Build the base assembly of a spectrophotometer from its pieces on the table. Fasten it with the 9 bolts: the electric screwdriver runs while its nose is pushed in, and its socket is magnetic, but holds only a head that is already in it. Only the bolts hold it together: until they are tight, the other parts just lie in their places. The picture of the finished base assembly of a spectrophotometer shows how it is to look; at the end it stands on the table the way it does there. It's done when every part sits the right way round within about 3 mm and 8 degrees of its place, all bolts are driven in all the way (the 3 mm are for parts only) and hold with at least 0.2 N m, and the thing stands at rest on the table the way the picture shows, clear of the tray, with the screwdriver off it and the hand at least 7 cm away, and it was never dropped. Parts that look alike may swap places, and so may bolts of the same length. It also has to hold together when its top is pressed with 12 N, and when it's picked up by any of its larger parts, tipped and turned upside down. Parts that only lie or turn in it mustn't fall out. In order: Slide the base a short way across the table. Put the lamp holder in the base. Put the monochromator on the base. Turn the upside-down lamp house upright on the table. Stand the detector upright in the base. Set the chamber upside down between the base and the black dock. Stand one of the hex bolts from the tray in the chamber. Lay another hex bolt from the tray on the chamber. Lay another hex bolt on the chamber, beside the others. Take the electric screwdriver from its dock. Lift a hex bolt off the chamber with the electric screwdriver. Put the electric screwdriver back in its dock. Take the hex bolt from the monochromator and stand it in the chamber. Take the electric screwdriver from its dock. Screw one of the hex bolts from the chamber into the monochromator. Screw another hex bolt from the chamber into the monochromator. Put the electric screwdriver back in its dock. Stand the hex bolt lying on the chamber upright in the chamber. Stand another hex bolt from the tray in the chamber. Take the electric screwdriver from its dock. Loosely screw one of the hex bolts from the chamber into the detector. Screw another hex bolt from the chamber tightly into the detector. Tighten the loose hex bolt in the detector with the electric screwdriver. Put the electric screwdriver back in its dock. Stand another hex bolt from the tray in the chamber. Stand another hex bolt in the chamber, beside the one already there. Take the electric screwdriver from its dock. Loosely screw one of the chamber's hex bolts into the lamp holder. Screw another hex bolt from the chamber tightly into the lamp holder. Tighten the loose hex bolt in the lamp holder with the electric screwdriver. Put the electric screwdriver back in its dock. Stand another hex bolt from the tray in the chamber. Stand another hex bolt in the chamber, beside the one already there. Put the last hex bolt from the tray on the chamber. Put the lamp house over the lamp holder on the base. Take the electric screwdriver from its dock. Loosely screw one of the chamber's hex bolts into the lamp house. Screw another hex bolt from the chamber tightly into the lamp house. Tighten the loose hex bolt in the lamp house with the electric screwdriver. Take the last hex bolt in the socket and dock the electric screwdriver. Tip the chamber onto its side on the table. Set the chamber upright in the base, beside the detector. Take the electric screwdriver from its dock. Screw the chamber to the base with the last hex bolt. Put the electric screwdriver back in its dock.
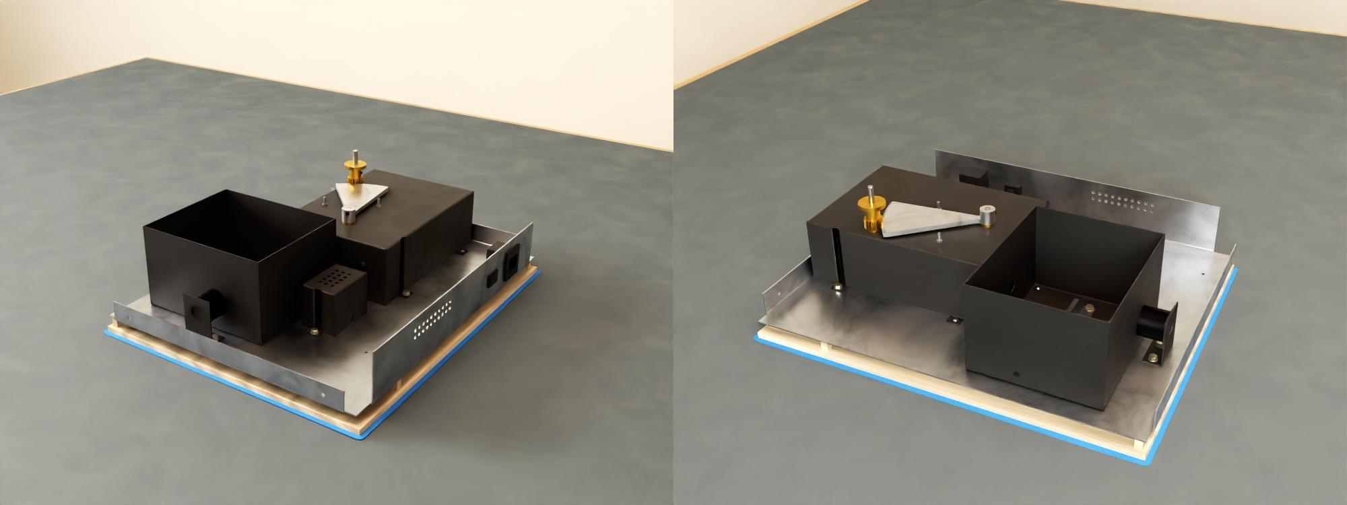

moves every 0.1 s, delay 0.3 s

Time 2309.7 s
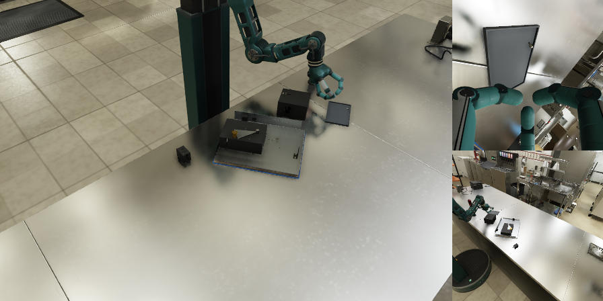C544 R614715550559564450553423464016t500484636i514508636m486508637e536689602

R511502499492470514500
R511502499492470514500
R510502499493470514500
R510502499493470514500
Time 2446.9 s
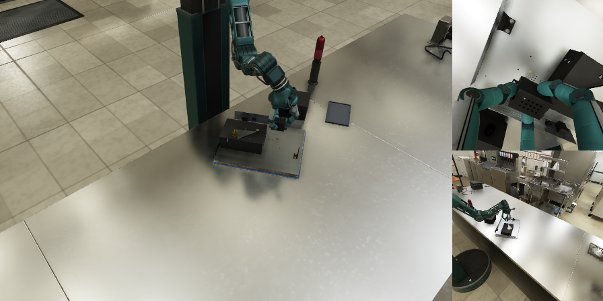C544 R549708501501600499404501526032t500476652i521512652m479512652e519677565

Ri480492490m520491490
Ri480492490m520491490
Ri480492490m520491490
Ri480492490m520491490
Ri480492490m521491490
Ri480492490m521491490
Ri480492490m521491490
Ri480492490m521491490
Ri480492490m521491490
Ri480492490m521491490
Ri480492490m521491490
Ri479492490m521491490
Ri479492490m521492490
Ri479492490m521492490
Ri479492490m521492490
Ri479492490m521492490
Ri479492490m521492490
Ri479492490m521492490
Ri479492490m521492490
Ri479493490m521492490
Ri479493490m521492490
Ri479493490m521492490
Ri479493490m521492490
Ri479493490m521492490
Ri479493490m521492490
Ri479493490m521492490
Ri479493490m521492490
Ri479493490m521492490
Ri479493490m521492490
Ri479493490m521492490
Ri479493490m521492490
Ri479493490m521492490
Ri479493490m521492490
Ri479493490m521492490
Ri479493490m521492490
Ri479493490m521492490
Ri479493490m521492490
Ri479493490m521492490
Ri479493490m521492490
Ri479493491m521492490
Ri479493491m521492490
Rt500513495i479493491m521492490
Ri479493490m521492490
Ri479493490m521492490
Ri479493490m522492490
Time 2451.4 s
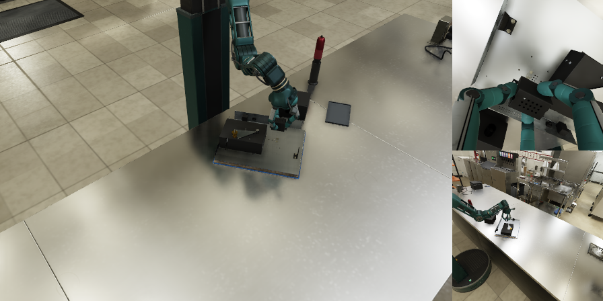C544 R549708501501600499404501526032t500476652i521512652m479512652e519677565

Ri479493490m522492490
Ri479493490m522492490
Ri478493490m522492490
Ri478493490m522492490
Ri478493490m522492490
Ri478493490m522492490
Ri478493490m522492490
Ri478493490m522492490
Ri478493490m522492490
Ri478493490m522492490
Ri478493490m522492490
Ri478493490m522492490
Ri478493490m522492490
Ri478493490m522492490
Ri478493490m522492490
Ri478493490m522492490
Ri478493490m522492490
Ri478493490m522492490
Ri478493490m522492490
Ri478493490m522492490
Ri478493490m522492490
Ri478493490m522492490
Ri478493490m522492490
Ri478493490m522492490
Ri478493490m522492490
Ri478493490m522492490
Ri478493490m522492490
Ri478493490m522492490
Ri478493490m522492490
Ri478493490m522492490
Ri478493490m522493490
Ri478493490m522493490
Ri478493490m522493490
Ri478493490m522493490
Ri478493490m522493490
Rt500512495i478493490m522493490
Ri478493490m522493490
Ri478493490m523493490
Ri478493490m523493490
Ri478493490m523493490
Ri478493490m523493489
Ri478493490m523493489
Ri478493490m523493489
Ri478493490m523493489
Ri478493490m523493489
Ri478493490m523493489
Ri478493490m523493489
Ri478493490m523493489
Ri477493490m523493489
Ri477493490m523493489
Ri477493489m523493489
Ri477494489m523493489
Ri477494489m523493489
Ri477494490m523493489
Ri478494490m523493489
Ri478494490m523493489
Ri477494490m523493489
Ri477494490m523493489
Ri477494490m523493489
Ri477494490m523493489
Ri477494490m523493489
Ri477494489m523493489
Ri477494489m523493489
Ri477494490m523493489
Ri477494490m523493489
Ri477494490m523493489
Ri477494489m523493489
Ri477494489m523493489
Ri477494489m523493489
Ri477494489m523493489
Ri477494489m523493489
Ri477494489m523493489
Ri477494489m523493489
Ri477494489m523493489
Ri477494489m523493489
Ri477494489m523493489
R500502500i477494489m523493489
R500508500501500500500i477494489m523493489
R500516500502500500500i477494489m523493489
R499521500502500500500i477494489m523493489
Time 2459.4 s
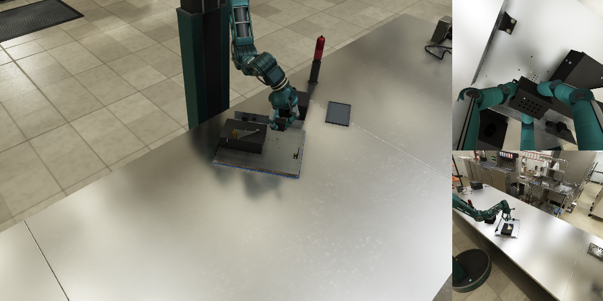C544 R549708501501600499404501526032t500476652i521512652m479512652e519677566

R499522500i477494489m523493489
R500516500i477494489m523493489
R500510500500500501500i477494489m523493489
R500507500i477494489m523493489
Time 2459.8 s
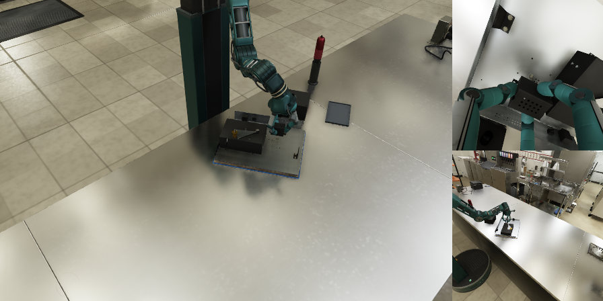C544 R549716501501600502404500526032t500476652i521512652m479512652e519678567

R500505499500500500500i477494489m523493489
R500503499i477494489m523493489
R500501500i477494489m523493489
Ri477494489m523493489
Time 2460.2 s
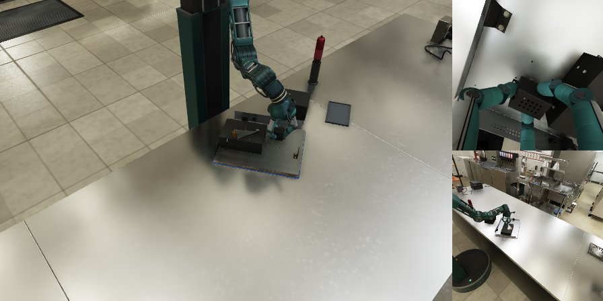C544 R549720501500600502404500526032t500476652i521512652m479512652e519678567

Rt500511495i477494489m523493489
Ri477494489m523493489
Ri477494489m523493489
Ri477494490m523493489
Ri477494490m523493489
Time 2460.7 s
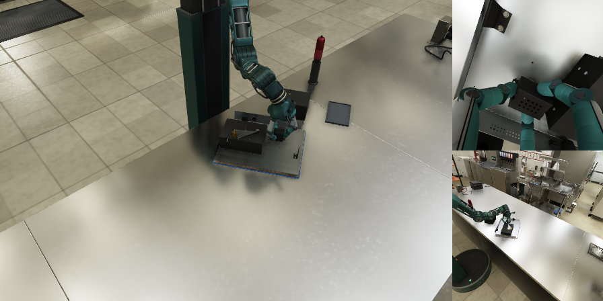C544 R549720501500600502404500526032t500476652i521512652m479512652e519678567

Ri477494490m523493489
Ri477494490m523493489
Ri477494490m523493489
Rt500511496i477494490m523493489
Ri477494490m523493489
Ri477494490m523493489
Ri477494489m523493489
Ri477494489m523493489
Ri477494489m523493489
Ri477494490m523493489
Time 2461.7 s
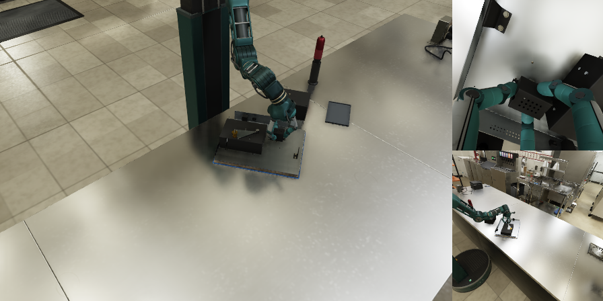C544 R549720501500600502404500526032t500476652i521512652m479512652e519678567

Ri477494490m523493489
Ri477494490m523493489
Ri477494490m523493489
Ri477494490m523493489
Ri477494490m523493489
Ri477494490m523493489
Ri477494490m523493489
Ri477494490m523493489
R500500500i477494490m523493489
R500502500501499500500i477494490m523493489
R500503500i477494490m523493489
R500503500i477494490m523493489
R500504500i477494490m523493489
R500504500i477494490m523493489
R500503500i477494490m523493489
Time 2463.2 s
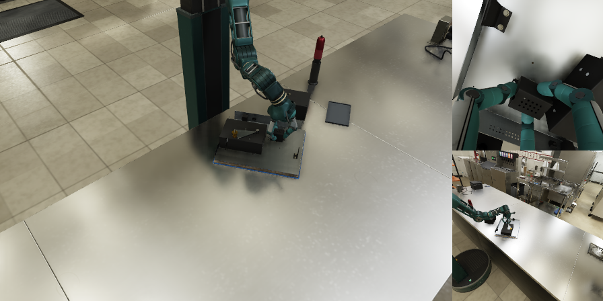C544 R549721501500600503403500526032t500476652i521512652m479512652e519678567

R500502500i477495490m523493489
R500502500i477495490m523493489
Ri477494490m523493489
Ri477494490m523493489
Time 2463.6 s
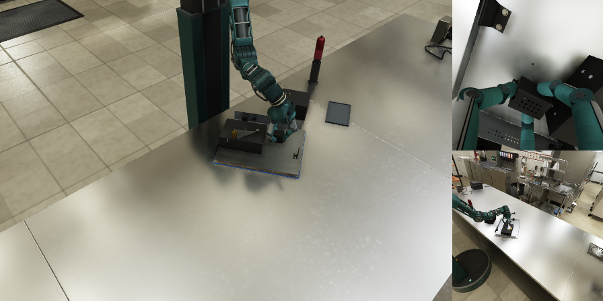C544 R549723501500600503403500526032t500476652i521512652m479512652e519678567

Ri477495490m523493489
Ri477495490m523493489
Ri477495490m523493489
Ri477494489m523493489
Ri477495489m523493489
Ri477495490m523493489
R501500500t500510496i481492491m520492490
Rt500504499i490498497m510497497
R500500500t500499500i500500501m500500501
Rt500499500i501500500m499500500
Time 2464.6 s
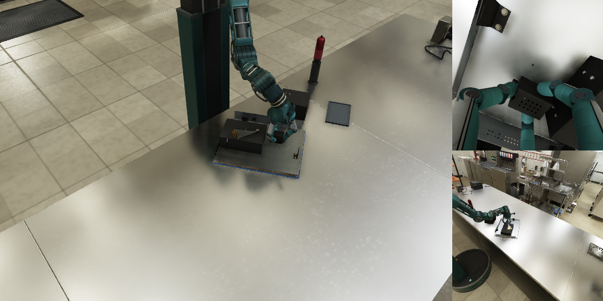C544 R549723501500600503403500526032t500476652i521512652m479512652e519678567

Rt500498499i501501499m499501499
Rt500499500
hold
Rt500495500i505503500m495503500
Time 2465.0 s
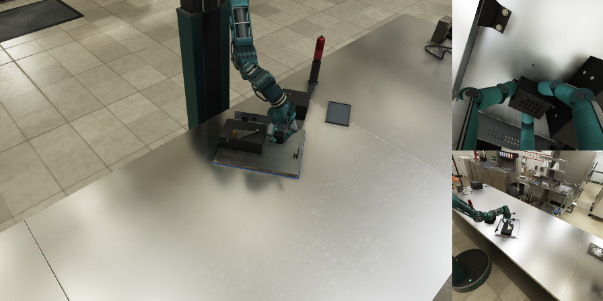C544 R549723501500600503403500526035t500474652i522513652m478513652e519678567

Rt500490500i509505500m491505500
Ri509505501
hold
hold
Rt500499500
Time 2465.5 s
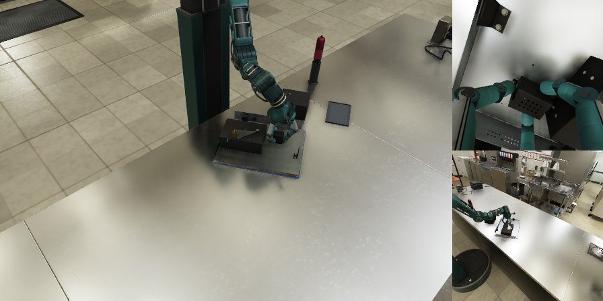C544 R549723501500600503403500526049t500467652i528516652m472516652e519678567

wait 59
R500498500
R500494500
R500488500
R500480499
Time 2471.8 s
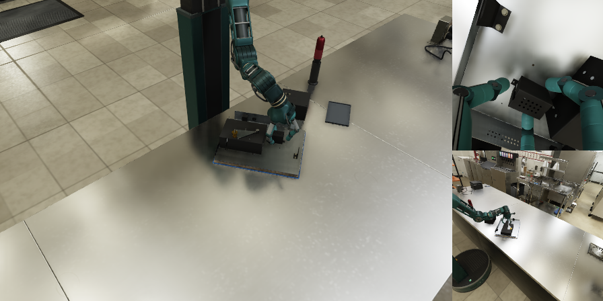C544 R549723501500600503403500526057t500463652i532519652m468518652e519678567

R500475499
R500474499
R500479500
R501488500
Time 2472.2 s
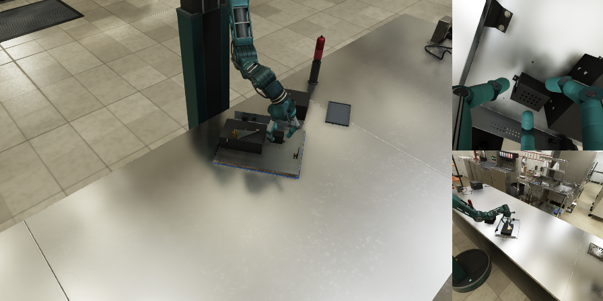C544 R549717501501600503403500526057t500463652i532519652m468518652e519677566

hold
R500500500
hold
hold
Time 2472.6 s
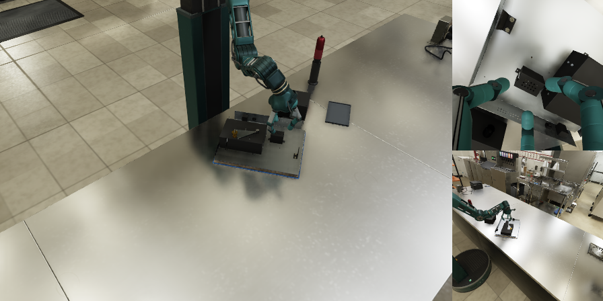C544 R549710501501600503403500526057t500463652i532519652m468518652e519675564

R500499500
R500496500
R500490500e500491500
R500484500e500483500
R500479500e500477501
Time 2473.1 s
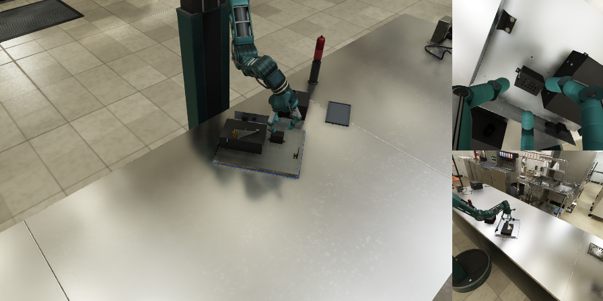C544 R549709501500600503403500526057t500463652i532519652m468518652e519675564

R500475500e500474501
R500470500e500469501
R500467500e500465501
R500465500e499461502
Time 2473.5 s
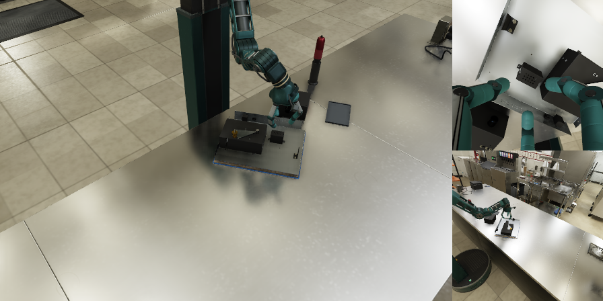C544 R549700500500600503403500526057t500463652i532519652m468518652e519667563

R500465500e499456504
R500465501e499453506
R500466501e498450508
R500468500e498449510
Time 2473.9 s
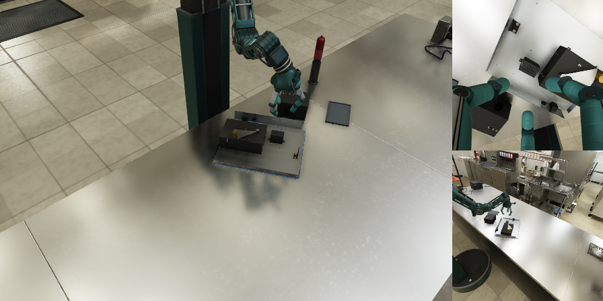C544 R549685500500600503403500525057t500463652i532519652m468518652e520655562

R500472500e497449511
R500476500e497451513
R500481501e497455514
R500487501e497461514
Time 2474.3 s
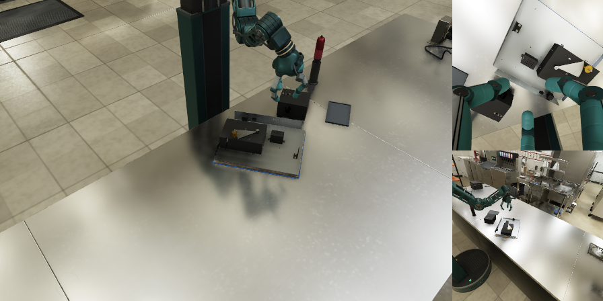C544 R549671500500600503403499525057t500463652i532519652m468518652e520644560

R500493501e497469513
Re497477511
Re498484509
hold
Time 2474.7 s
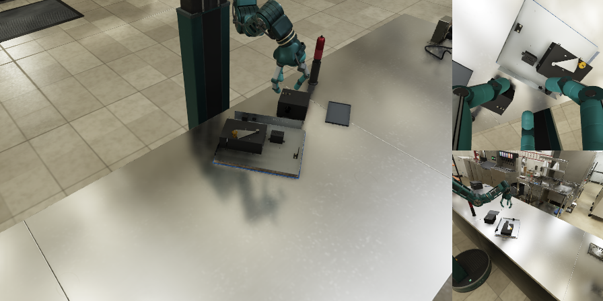C544 R549665500500600503403499526057t500463652i532519652m468518652e520635562

hold
hold
hold
hold
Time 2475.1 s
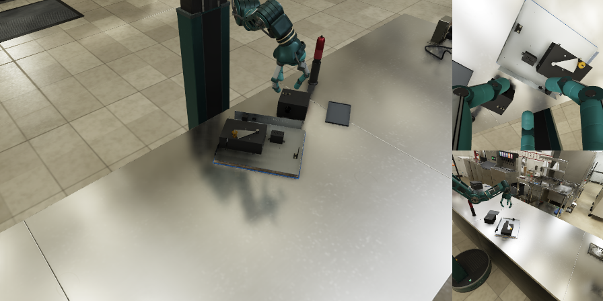C544 R549665501500600503403500526057t500463652i532519652m468518652e519631564

hold
R501500503
R505500510500498500500
R509500520500496500500
R515500532500494500500
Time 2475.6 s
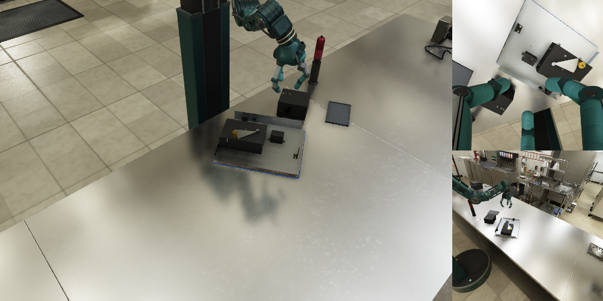C544 R549665501500600503403500526057t500463652i532519652m468518652e519631564

R519500540500493500500m499501500
R521500545500493500500
R522501546500492500500
R523501547500492500500
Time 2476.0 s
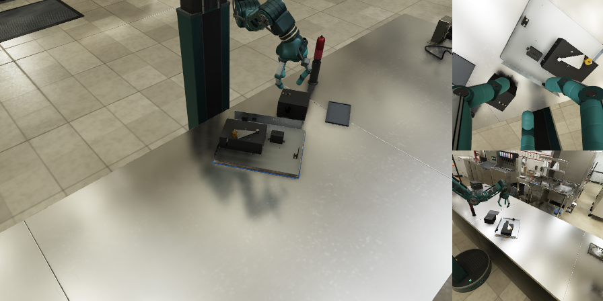C544 R554665511500600503402500519057t500463652i532519652m468518652e521637572

R523501547500492500500
R522501547500492500500
R522501547500492500500t500499500i501501500
R522501547501492500500
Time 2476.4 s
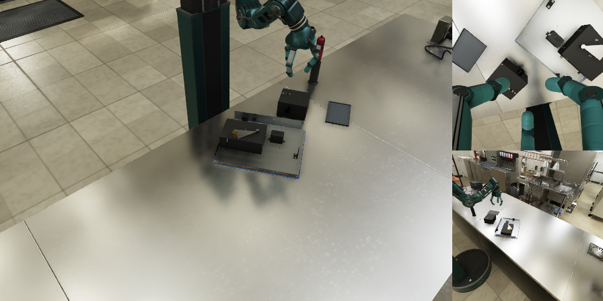C544 R564665531500600501400500508058t500463652i532519652m467519652e524643584

R522501547501492500500
R522501547500492499500
R522501547500491499500
R522500547501491500500
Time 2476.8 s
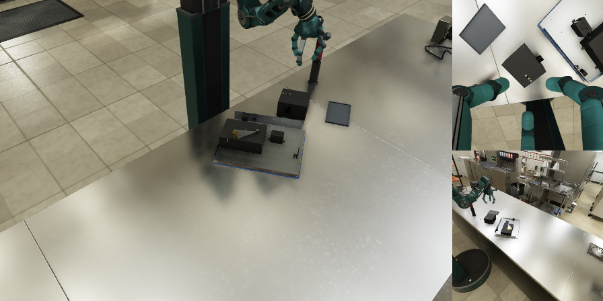C544 R574666551499600501400499496059t500462652i533519652m467519652e526646595

R522500547501492500500
R523500546500492499500
R523500547500492499500
R522500547500492500500
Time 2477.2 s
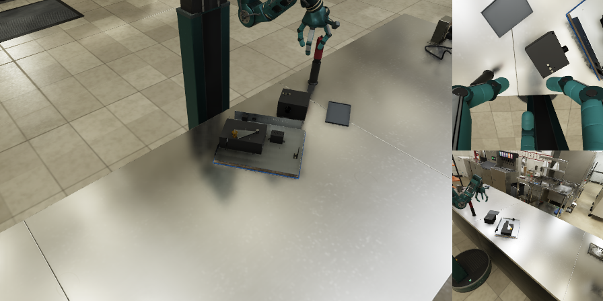C544 R584666571499600501402499483059t500462652i533519652m467519652e527648603

R522500546500492500500
R521500543501492499500
R519500539501493499500
R515501531500495500500
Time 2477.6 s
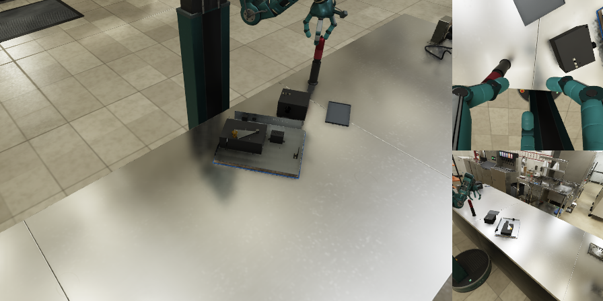C544 R595666591499600500404499471059t500462652i533519652m467519652e531648609

R510500522500497500500
R505500511501498499500
R501500503501499499500
hold
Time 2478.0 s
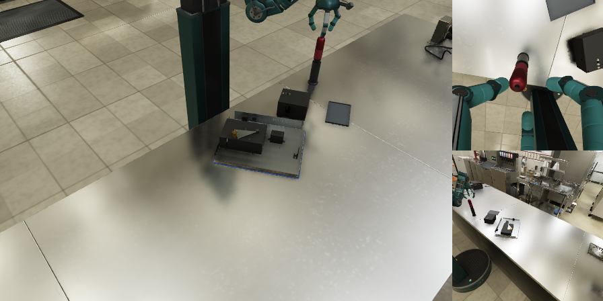C544 R603667606499600499407499462059t500462652i533519652m467519652e534647612

hold
hold
hold
hold
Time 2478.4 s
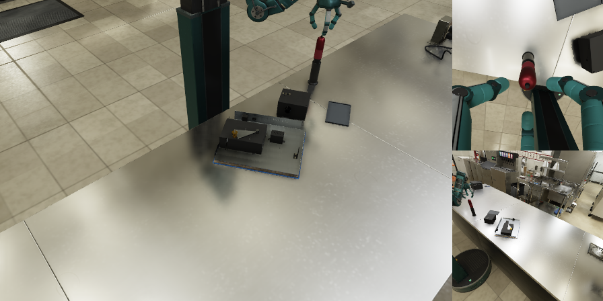C544 R603667608500600500408500461059t500462652i533519652m467519652e534647612

hold
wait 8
R500507500499500500500
R500516501
R500527502499500500500
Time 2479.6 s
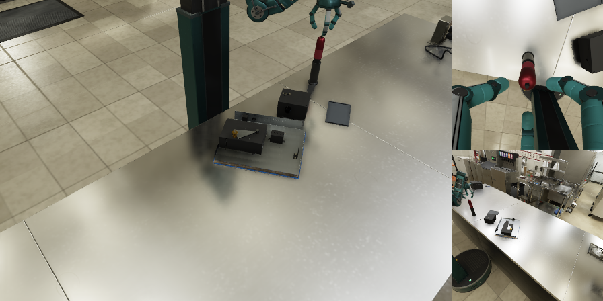C544 R603666608500600500408500461059t500462652i533519652m467519652e534647612

R500537502498500499500
R500543500
R500544499
R500538499
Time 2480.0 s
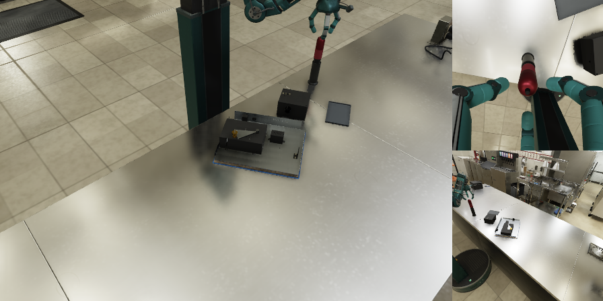C544 R603675608500600499408499461059t500462652i533519652m467519652e529649614

R500530499
R499521499
R499514500
R500507500
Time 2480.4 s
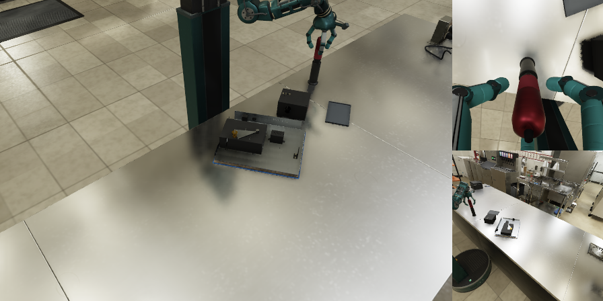C544 R604692608500600498408499461059t500462652i533519652m467519652e524650615

hold
hold
hold
hold
